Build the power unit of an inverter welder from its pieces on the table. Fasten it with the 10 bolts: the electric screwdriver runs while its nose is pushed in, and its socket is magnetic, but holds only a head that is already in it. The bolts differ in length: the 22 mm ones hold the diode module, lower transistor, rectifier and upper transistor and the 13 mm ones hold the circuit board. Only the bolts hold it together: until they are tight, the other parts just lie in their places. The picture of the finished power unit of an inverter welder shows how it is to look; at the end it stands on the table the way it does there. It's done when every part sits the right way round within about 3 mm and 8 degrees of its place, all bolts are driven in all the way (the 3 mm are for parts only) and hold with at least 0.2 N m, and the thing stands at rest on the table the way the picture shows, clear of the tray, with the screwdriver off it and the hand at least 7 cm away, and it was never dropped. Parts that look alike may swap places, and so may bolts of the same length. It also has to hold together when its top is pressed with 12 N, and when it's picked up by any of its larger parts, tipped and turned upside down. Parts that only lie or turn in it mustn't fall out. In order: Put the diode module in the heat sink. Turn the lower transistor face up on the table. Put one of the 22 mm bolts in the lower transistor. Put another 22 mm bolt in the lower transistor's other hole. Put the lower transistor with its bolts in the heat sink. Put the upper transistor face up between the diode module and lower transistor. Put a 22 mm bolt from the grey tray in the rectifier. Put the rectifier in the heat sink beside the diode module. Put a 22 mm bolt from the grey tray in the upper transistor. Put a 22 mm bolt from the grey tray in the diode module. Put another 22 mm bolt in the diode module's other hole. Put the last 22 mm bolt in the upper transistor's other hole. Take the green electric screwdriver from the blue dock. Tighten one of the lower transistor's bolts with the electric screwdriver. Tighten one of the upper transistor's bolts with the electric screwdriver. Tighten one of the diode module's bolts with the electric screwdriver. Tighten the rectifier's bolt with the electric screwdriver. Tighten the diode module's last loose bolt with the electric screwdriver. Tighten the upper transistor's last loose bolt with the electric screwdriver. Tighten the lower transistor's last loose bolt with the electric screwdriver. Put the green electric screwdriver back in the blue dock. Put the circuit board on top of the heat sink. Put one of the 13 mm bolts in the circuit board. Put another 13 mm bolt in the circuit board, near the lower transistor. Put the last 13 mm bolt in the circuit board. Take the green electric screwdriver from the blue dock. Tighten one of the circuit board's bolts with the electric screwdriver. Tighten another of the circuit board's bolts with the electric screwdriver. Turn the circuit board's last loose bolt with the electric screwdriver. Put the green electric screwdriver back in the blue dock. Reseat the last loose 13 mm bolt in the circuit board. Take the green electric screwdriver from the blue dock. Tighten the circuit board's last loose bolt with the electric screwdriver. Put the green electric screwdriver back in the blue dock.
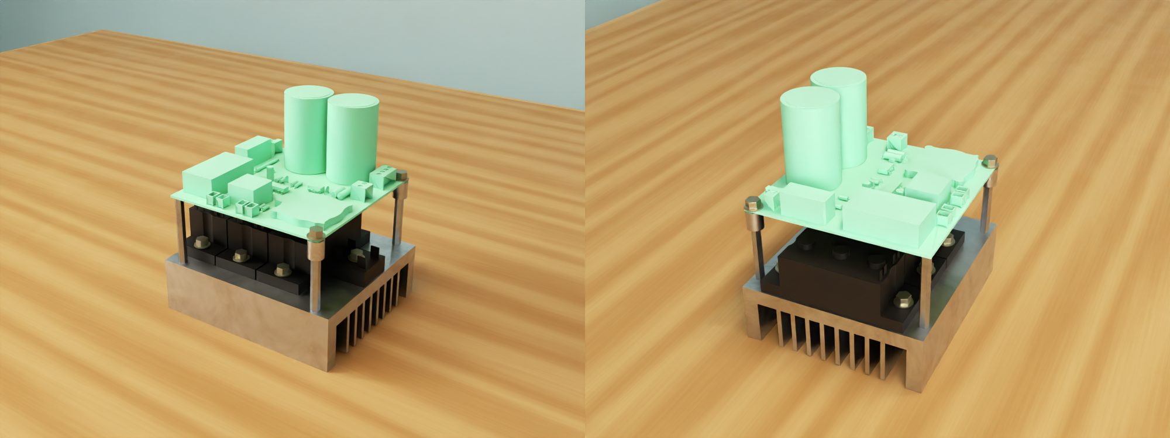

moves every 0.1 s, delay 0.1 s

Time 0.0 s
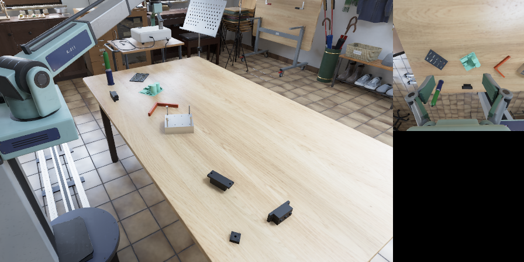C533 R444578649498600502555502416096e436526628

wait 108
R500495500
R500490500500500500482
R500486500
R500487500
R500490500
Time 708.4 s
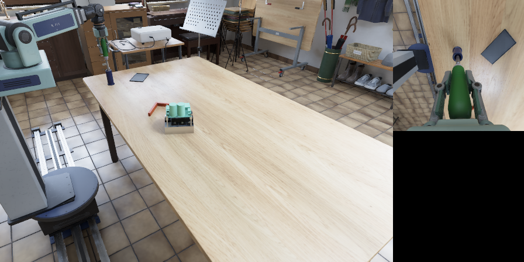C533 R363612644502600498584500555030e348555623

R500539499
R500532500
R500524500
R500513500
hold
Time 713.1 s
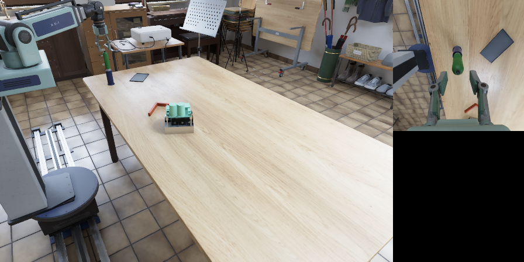C533 R364606643501600499584499554048e349551622

R539475461498514500500
R541482456498518500500
R540488456498521500500
R537493459498522500500
R535495461498523499500
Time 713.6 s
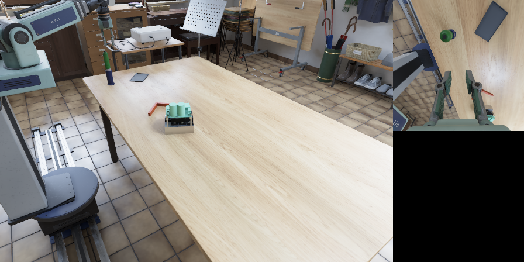C533 R378595627500600497594501535030e361543610

R534496463497523499500
R534497464497523499500
R535499464497523500500
R535500465497523500500
R534501465498523500500
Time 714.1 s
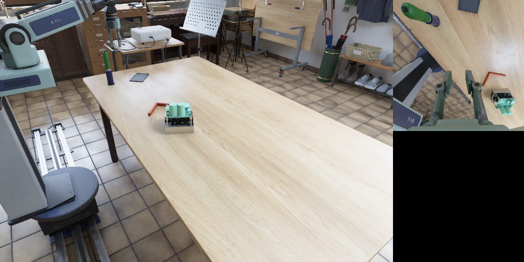C533 R392593611499600494600501503030e373541599

R533501466498523500500
R532500467498523500500
R532499467497523500500
R531499467497523500500
R531499466497523501500
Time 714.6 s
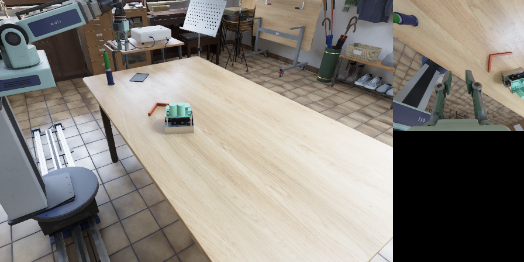C533 R406593596496600492595501469030e386541589

R531500466498523501500
R532500466498523501500
R534500465498523501500
R534500466498523501500
R534499466498523501500
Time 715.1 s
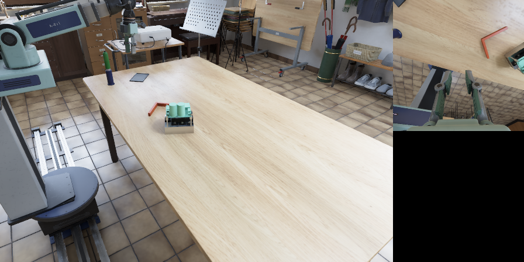C533 R418593582491599491580502439030e400541579

R533499467498523501500
R532499467498523501500
R532499466498523501500
R533498466499523502500
R532499466499523502500
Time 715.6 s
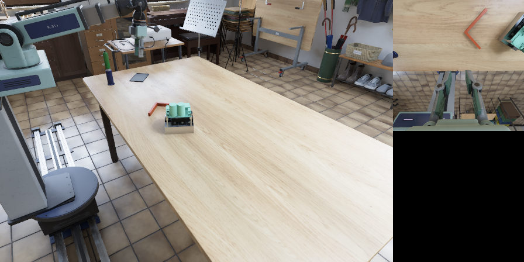C533 R432593568487599493555501416030e415541568

R532501466499522502500
R531502465499522502500
R531502465499523502500
R531501465499523502500
R532500465499523502500
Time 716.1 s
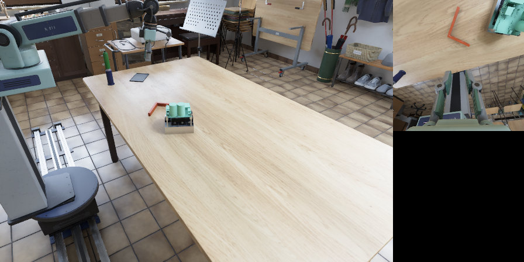C533 R444593553482598497525502403030e431541554

R531499466499523501500
R531499467499523501500
R531499468500523502500
R532500469500523502500
R534501468500523502500
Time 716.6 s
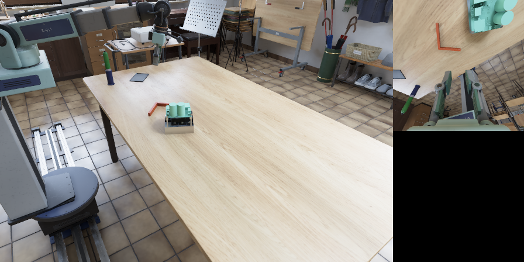C533 R457593540479598503491501400030e446540539

R534502467500523502500
R534502466501522502500
R534503465501522503500
R533506465502522503500
R534510466502523504500
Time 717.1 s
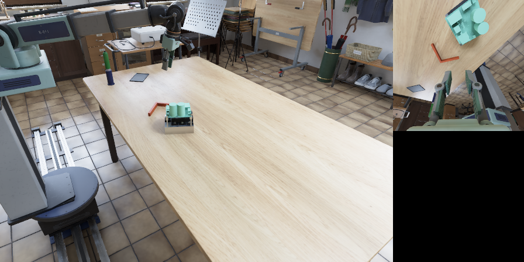C533 R471594526478597511459501409030e461541523

R535516465503522504500
R537522464504522505500
R536531465506519506500
R533539467507516508500
R528546470508512508500
